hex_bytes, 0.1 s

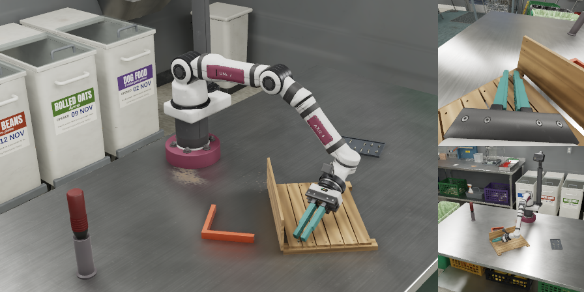R 174 915 1313, -55 43 -72, -79 1 61, 10. Camera 952, -1 45 89, 100 3 0

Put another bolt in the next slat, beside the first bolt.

7C782472E7FB7707D0BB4
